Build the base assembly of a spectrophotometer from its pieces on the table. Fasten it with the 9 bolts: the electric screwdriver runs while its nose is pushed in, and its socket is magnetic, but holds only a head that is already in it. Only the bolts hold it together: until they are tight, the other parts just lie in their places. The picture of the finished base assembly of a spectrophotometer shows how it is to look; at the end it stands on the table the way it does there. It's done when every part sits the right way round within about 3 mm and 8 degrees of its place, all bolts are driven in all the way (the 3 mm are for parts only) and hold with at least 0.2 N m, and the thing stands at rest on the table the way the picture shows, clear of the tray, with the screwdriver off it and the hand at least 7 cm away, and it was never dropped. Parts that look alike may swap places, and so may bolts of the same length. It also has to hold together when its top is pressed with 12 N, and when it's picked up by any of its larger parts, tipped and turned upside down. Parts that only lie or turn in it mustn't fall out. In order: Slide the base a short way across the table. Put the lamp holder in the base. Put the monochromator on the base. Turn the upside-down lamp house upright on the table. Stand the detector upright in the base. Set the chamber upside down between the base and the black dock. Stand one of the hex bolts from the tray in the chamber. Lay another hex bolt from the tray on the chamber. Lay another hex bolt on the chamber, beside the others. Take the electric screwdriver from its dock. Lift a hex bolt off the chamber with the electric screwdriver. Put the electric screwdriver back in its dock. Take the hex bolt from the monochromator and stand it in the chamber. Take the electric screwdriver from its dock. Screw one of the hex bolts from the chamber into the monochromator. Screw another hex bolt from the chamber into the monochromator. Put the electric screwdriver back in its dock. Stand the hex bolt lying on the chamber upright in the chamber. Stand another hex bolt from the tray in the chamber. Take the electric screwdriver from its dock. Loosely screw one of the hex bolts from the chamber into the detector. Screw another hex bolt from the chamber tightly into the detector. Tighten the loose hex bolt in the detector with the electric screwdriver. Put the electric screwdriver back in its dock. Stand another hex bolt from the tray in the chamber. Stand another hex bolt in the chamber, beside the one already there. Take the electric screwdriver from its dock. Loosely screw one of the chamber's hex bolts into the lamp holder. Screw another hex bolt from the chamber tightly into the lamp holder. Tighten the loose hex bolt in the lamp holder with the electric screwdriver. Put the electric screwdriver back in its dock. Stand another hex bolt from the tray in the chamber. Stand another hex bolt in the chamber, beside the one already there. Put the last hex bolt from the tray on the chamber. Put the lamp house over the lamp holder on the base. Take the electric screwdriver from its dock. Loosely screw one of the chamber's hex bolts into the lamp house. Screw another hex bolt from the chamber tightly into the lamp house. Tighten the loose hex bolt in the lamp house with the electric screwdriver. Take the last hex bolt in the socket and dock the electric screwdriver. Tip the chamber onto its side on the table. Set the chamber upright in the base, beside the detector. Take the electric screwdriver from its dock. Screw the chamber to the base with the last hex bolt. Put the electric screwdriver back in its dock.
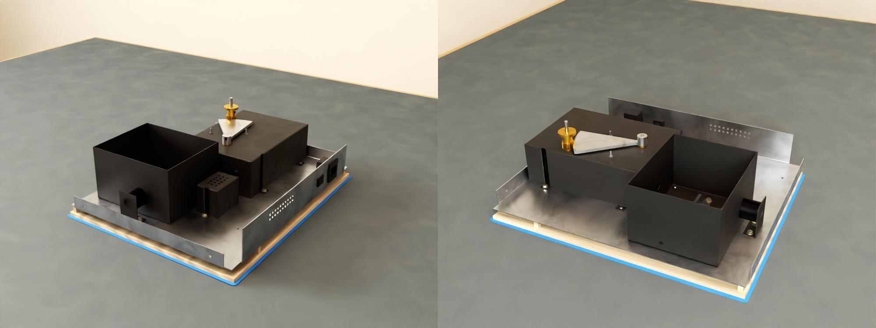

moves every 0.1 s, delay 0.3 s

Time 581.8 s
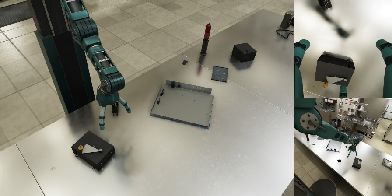C544 R457696428500600500566500425148t500417653i572541653m428541653e438613467

R521506523503469499500t500523501i470483499m530483499
R522507525502467499500t500516498i481489496m519489496
R522506526502467499500t500490496i508504495m492504495
R522505526502467499500t500483496i505503496m494503496
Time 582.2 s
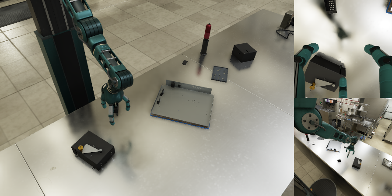C544 R464698434500600504587502450089t500440657i543525658m457525658e443617474

R522506526502467498500t500486497
R521506526502467498500t500502498i497498499m503498499
R521506526502467499500t500512500i495497500m508496500
R521505526501466499500t500516500i494496500m510494500
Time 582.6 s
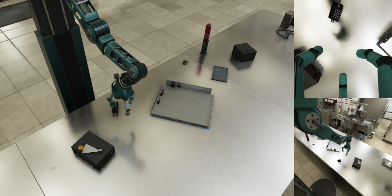C544 R474700446499600507600501498086t500436653i539522653m461522653e446624486

R521505526501466498500t500514500i490494500m510494500
R521505527501467497500t500512500i489494500m511494500
R521504527501467498500t500512500i489494500m511494500
R520505526501467498500t500505500i495497500m505497500
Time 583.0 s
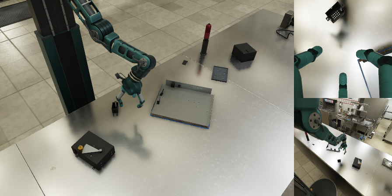C544 R483703457497600509588499547067t500448653i533519653m469518653e447630497

R520505526501467498500t500506500i495497500m505497500
R520505526501467498500t500506500i495497500m505497500
R520505527501467498500
R520504527501467497500t500506500i495497500m505497500
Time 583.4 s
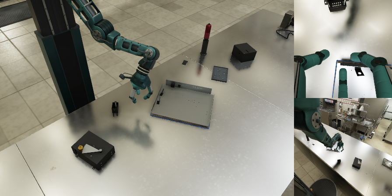C544 R492705468495600508555496584044t500459653i523513653m479512653e446635507

R521504527501467497500t500506500i495497500m505497500
R521504526501467497500t500506500i495497500m505497500
R521504526500467497500t500506500i495497500m505497500
R520504526500467497500t500506500i495497500m505497500
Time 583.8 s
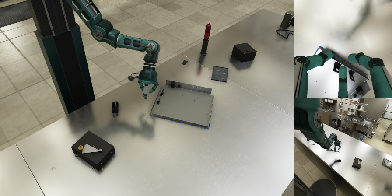C544 R502707479494600507507494600031t500467653i517510653m484509653e444638514

R519505527500467497500t500506500i495497500m505497500
R519505526500467497500t500506500i495497500m505497500
R520505526500466497500t500506499i495497499m506497499
R520505526500467497500t500506499i495497499
